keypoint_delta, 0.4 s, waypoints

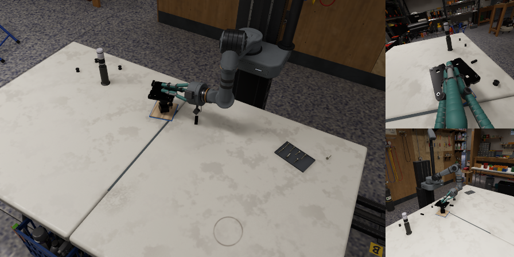R -88 954 1207, -86 21 47, 30 -52 80, 14. Base. Camera 1098, 3 71 71, 100 -4 0

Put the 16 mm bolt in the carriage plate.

R501501500504494512495509489 B500500500
